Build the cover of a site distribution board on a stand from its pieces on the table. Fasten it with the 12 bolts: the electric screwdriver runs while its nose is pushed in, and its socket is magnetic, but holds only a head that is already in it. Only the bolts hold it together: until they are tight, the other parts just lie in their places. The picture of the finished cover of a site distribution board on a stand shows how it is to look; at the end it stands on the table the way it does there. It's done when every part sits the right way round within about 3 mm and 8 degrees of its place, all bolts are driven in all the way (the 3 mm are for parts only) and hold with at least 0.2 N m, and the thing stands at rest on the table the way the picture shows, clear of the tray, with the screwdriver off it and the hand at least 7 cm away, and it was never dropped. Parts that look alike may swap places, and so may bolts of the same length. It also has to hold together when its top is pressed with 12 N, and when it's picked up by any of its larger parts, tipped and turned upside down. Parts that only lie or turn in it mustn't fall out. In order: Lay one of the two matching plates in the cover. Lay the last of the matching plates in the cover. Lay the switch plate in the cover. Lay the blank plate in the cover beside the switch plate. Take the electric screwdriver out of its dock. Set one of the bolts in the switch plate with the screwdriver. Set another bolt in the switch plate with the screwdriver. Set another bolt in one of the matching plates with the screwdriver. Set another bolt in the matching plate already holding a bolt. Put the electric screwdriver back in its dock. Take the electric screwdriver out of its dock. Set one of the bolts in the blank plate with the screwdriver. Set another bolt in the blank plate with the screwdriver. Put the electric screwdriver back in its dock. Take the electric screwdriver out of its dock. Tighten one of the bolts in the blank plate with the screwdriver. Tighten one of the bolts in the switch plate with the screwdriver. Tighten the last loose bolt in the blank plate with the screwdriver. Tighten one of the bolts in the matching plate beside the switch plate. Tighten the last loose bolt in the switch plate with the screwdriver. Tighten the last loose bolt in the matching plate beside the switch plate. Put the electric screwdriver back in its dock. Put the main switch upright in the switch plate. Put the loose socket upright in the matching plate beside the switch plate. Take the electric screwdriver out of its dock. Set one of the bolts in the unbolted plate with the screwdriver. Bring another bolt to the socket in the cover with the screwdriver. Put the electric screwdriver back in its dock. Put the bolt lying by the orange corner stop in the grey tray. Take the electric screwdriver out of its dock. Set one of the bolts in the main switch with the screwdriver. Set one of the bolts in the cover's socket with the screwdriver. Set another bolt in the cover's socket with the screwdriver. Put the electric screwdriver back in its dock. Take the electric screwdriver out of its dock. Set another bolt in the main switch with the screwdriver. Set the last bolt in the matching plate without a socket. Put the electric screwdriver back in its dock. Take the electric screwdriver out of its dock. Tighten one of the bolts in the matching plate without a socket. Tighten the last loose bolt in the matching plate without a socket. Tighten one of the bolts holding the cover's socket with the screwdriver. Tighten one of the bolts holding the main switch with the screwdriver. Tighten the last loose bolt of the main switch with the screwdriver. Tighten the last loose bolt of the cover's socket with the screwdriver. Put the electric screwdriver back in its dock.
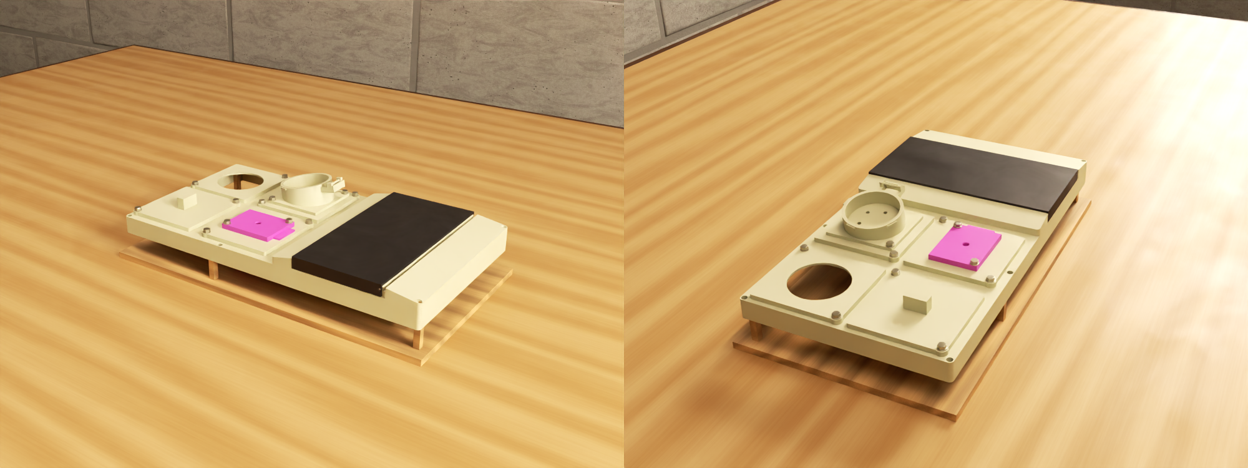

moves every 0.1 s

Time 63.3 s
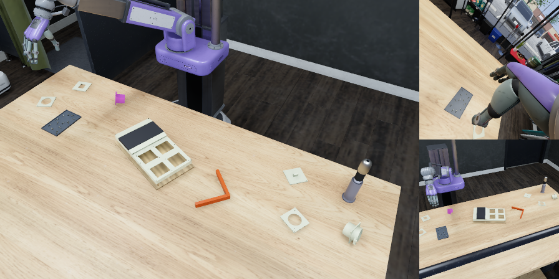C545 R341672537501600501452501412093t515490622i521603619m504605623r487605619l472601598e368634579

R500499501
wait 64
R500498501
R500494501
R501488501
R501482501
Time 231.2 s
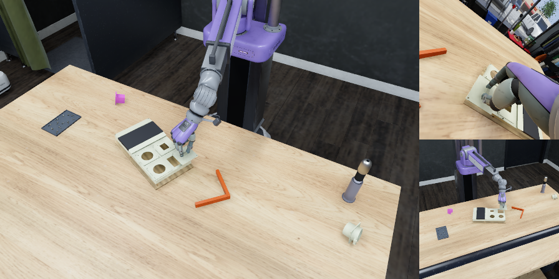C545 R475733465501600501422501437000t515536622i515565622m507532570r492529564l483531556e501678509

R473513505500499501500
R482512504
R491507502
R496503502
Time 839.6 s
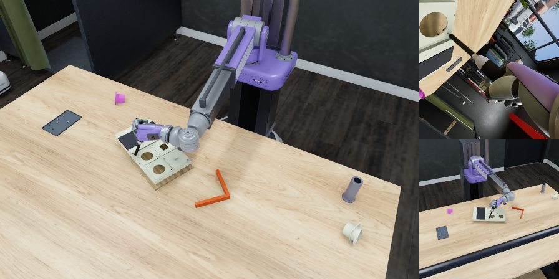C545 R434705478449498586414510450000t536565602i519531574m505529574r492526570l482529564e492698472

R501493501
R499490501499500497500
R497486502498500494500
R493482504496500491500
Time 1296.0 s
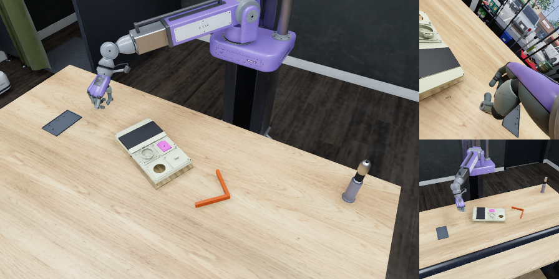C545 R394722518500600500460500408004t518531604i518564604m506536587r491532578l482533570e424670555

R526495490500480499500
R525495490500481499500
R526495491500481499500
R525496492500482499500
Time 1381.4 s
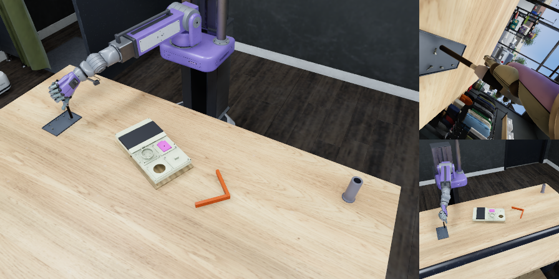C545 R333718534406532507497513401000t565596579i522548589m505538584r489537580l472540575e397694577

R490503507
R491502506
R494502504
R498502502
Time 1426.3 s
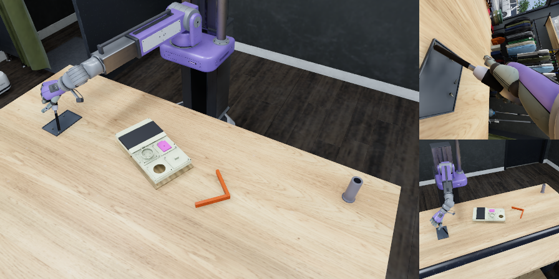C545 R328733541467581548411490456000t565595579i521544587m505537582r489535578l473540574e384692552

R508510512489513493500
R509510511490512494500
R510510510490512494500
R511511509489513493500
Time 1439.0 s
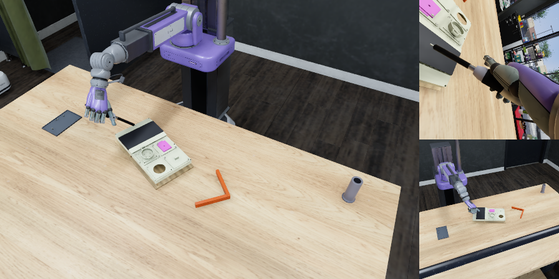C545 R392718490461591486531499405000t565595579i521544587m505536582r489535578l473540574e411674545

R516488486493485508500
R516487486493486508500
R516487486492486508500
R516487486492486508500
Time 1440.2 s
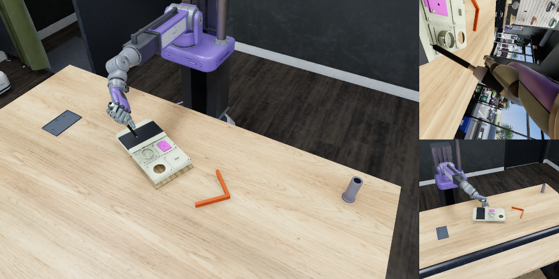C545 R413703468450554433579497439000t565595579i521544587m505536582r489535578l473540574e424676541

R517490489490492512500
R517491489491493511500
R518494490492494510500
R517497491493495508500
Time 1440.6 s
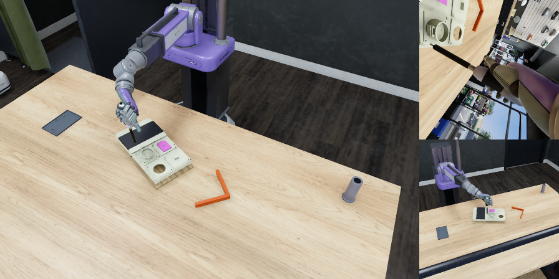C545 R421699463449536421585504447000t565595579i521544587m505536582r489535578l473540574e430679540

R515500493495496505500
R513502495497498503500
R508502498499499502500
R504502500
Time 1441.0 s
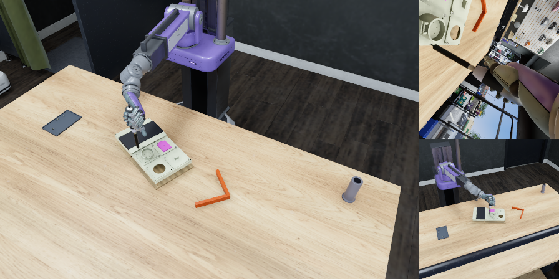C545 R426700460450528418586506450000t565595579i521544587m505536582r489535578l473540574e434682538

hold
hold
hold
hold
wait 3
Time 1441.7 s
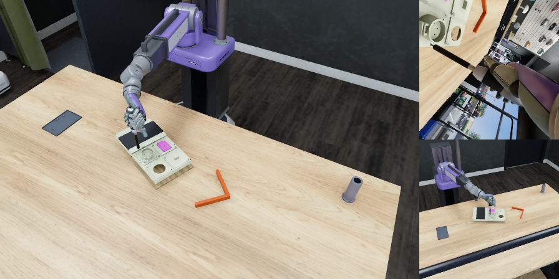C545 R426700459450528418586506450000t565595579i521544587m505536582r489535578l473540574e434682538

hold
hold
hold
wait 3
R499500502
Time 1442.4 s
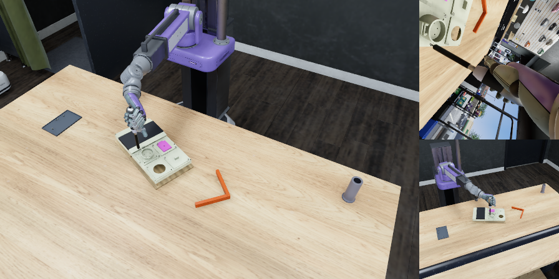C545 R426700459450528418586506450000t565595579i521544587m505536582r489535578l473540574e434682538

R499502503
R498505503
R498508503
R498509503
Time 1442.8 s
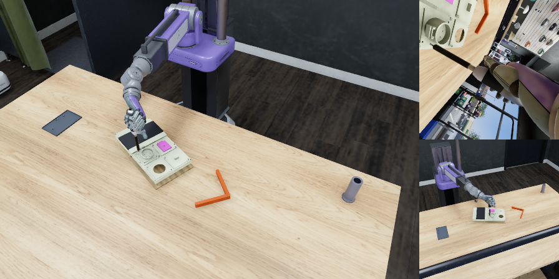C545 R426704460450528418586506450000t565595579i521544587m505536582r489535578l473540574e433685539

R499507503
R499504502
R500502502501500499500
R500501502
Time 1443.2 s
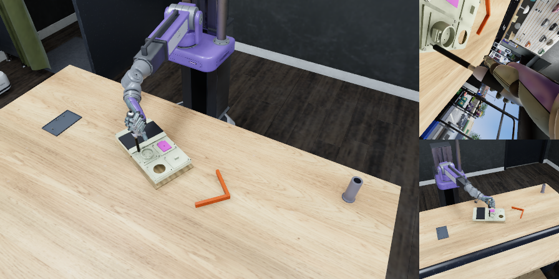C545 R426706460451529418586506450000t565595579i521544587m505536582r489535578l473540574e433687539

R500501502
hold
R499499501
R499499501
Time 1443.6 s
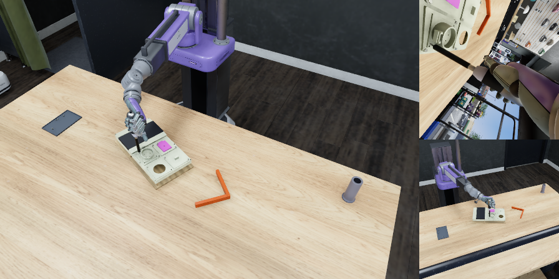C545 R426707460451529418586506450000t565595579i521544587m505536582r489535578l473540574e433688539

R500500501
hold
hold
hold
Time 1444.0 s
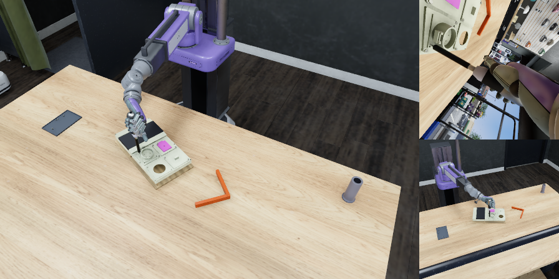C545 R426707460451529418586506450000t565595579i521544587m505536582r489535578l473540574e433688539

hold
hold
hold
R499497502
hold
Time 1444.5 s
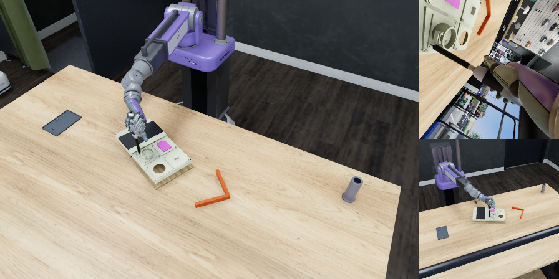C545 R426707460451529418586506450000t565595579i521544587m505536582r489535578l473540574e433688539

R498497500
R497498499
hold
R499499501500500500500
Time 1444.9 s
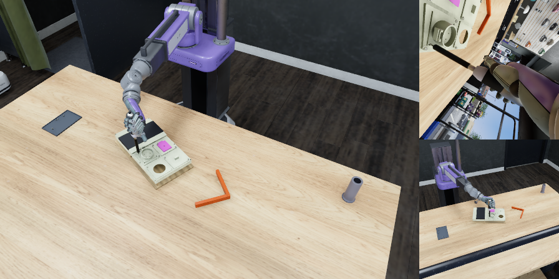C545 R425707460451529418586506450000t565595579i521544587m505536582r489535578l473540574e433688538

hold
R499499501
R499499502
R499500502
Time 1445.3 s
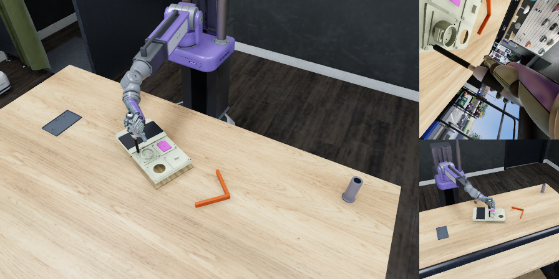C545 R425707460451529418586506450000t565595579i521544587m505536582r489535578l473540574e433688538

hold
hold
hold
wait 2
R500498501
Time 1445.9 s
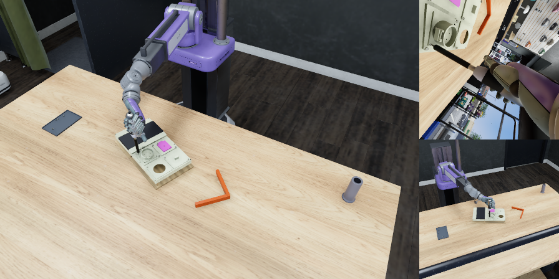C545 R425707460451529418586506450000t565596579i521544587m505536582r489535578l473540574e432688538

R500497501
R500496501
hold
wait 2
R500499501
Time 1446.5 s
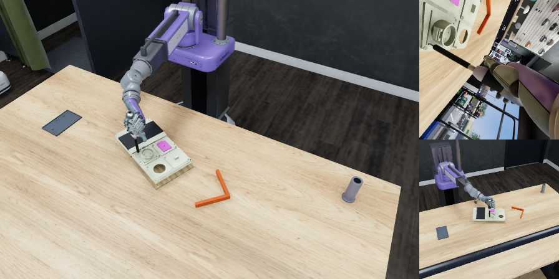C545 R425707460451529418586506450000t565595579i521544587m505536582r489535578l473540574e433687538

R500500501
R499500502
hold
R499499502
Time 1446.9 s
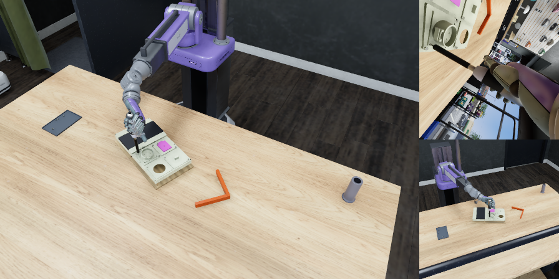C545 R425707460451529418586506450000t565595579i521544587m505536582r489535578l473540574e433688538

hold
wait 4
R500499501
R500500500
hold
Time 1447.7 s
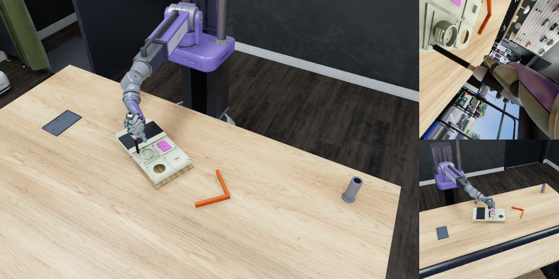C545 R425708459450529418586506450000t565595579i521544587m505536582r489535578l473540574e433688538

R499499501
R499499501
R500500501
hold
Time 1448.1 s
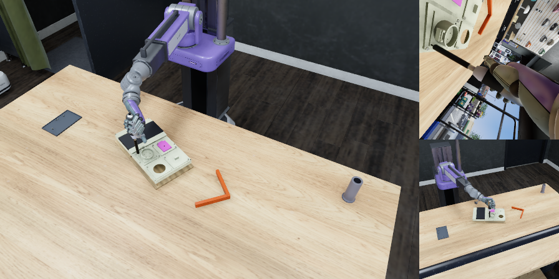C545 R425708459451529418586506450000t565595579i521544587m505536582r489535578l473540574e433689538

R500499502
R500499502
hold
R500500501
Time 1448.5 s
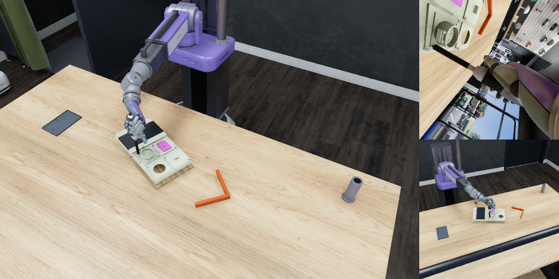C545 R425708459451529418586506450000t565595579i521544587m505536582r489535578l473540574e433689538

hold
hold
hold
hold
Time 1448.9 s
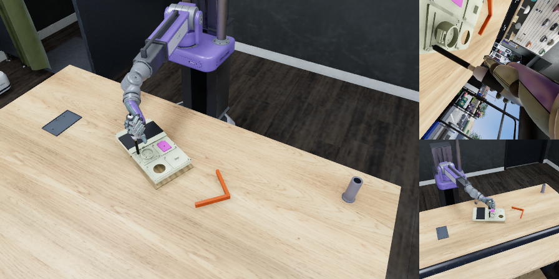C545 R425709459451529418586506450000t565595579i521544587m505536582r489535578l473540574e433689538

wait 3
R499497501
hold
R499497502
hold
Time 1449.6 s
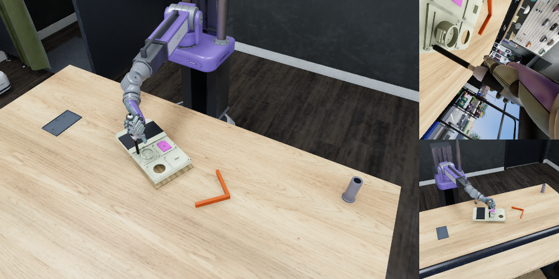C545 R425708459451529418586506450000t565595579i521544587m505536582r489535578l473540574e433689538

hold
R499499502
hold
R500499501
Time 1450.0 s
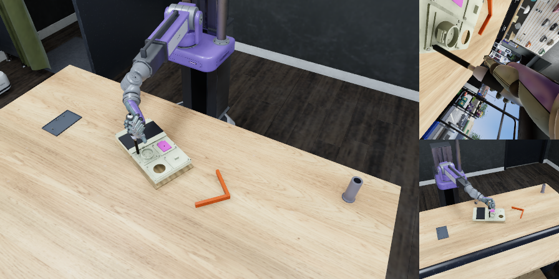C545 R425708459451529418586506450000t565595579i521544587m505536582r489535578l473540574e432689538

R500499501
hold
hold
hold
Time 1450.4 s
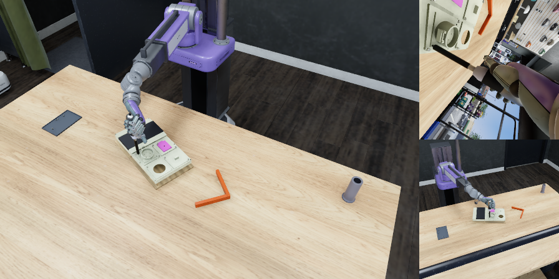C545 R425709459451529418586506450000t565595579i521544587m505536582r489535578l473540574e433689538

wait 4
R499498501
R499497501
hold
R500498501
R500499501
hold
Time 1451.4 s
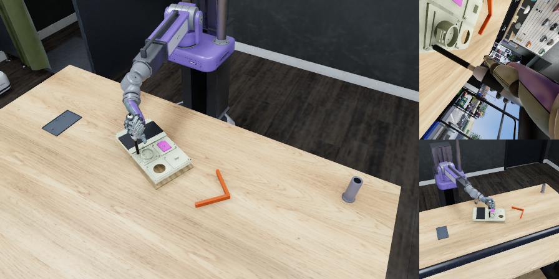C545 R425708459451529418586506450000t565595579i521544587m505536582r489535578l473540574e432689538

R499499501
hold
R500499501
hold
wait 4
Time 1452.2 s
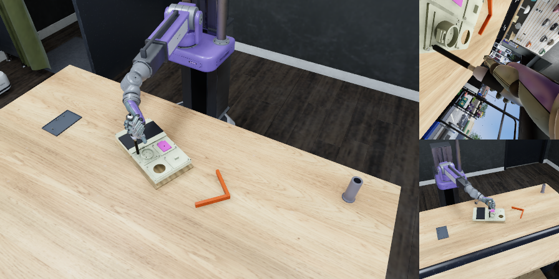C545 R425709459451529418586506450000t565595579i521544587m505536582r489535578l473540574e432689537

hold
R499498502
R499497502
hold
hold
